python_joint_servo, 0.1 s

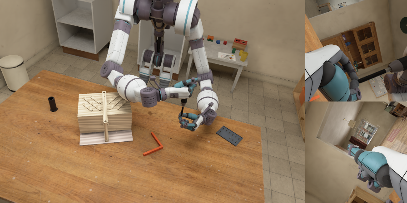R joints 67 -1 -51 76 129 -65 17, 546 345 439, -91 40 13, 41 91 8, 0, tips 86 116 98, 32 54 86, 7 46 73. L joints 10 23 13 99 127 -44 5, 625 314 226, 26 -93 28, -96 -27 0, 0, tips 24 -50 133, 28 -65 135, 9 -55 83. Torso joints 516. Base. Camera 1587 381 1150, -74 -17 -65, -29 95 8
right.servo_j([1.172, -0.020, -0.891, 1.320, 2.251, -1.128, 0.291])
right.gripper.move(0.000)
right.move_thumb(0.086, 0.116, 0.098)
right.move_index(0.032, 0.054, 0.086)
right.move_middle(0.007, 0.046, 0.073)
left.servo_j([0.181, 0.407, 0.220, 1.734, 2.215, -0.766, 0.087])
left.gripper.move(0.000)
left.move_thumb(0.024, -0.050, 0.133)
left.move_index(0.028, -0.065, 0.135)
left.move_middle(0.009, -0.055, 0.083)
torso.move(0.516)
base.move(0.000, 0.000, 0.000)

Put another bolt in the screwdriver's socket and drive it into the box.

right.servo_j([1.176, -0.020, -0.895, 1.318, 2.252, -1.127, 0.287])
right.move_thumb(0.084, 0.117, 0.099)
right.move_index(0.032, 0.055, 0.082)
right.move_middle(0.007, 0.049, 0.068)
left.servo_j([0.147, 0.500, 0.183, 1.788, 2.146, -0.683, 0.191])
left.move_thumb(0.025, -0.052, 0.131)
left.move_index(0.028, -0.063, 0.134)
left.move_middle(0.009, -0.055, 0.082)
